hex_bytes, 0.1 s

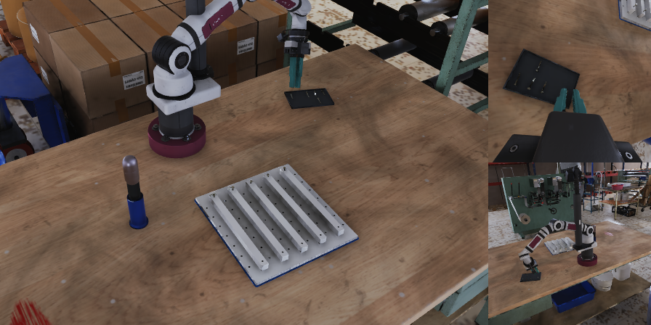R 196 915 1468, -3 86 -51, -86 -28 -42, 12. Camera 968, 2 65 76, 100 -3 0

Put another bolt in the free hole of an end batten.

7DA8018097F18428CDDA5
